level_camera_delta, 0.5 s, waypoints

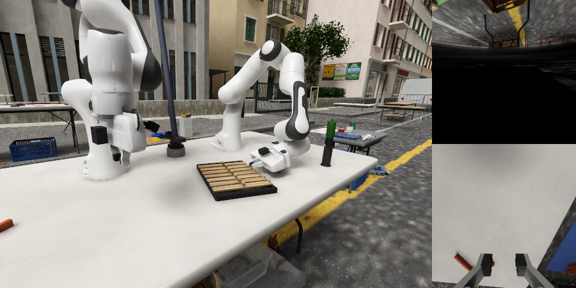R -232 164 487, 0 100 0, 74 0 -67, 30. L 169 314 870, -91 29 -28, 29 -1 -96, 6. Camera 355, 0 25 97, 100 -2 0

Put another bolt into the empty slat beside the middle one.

R501500500 L499502499500500500499
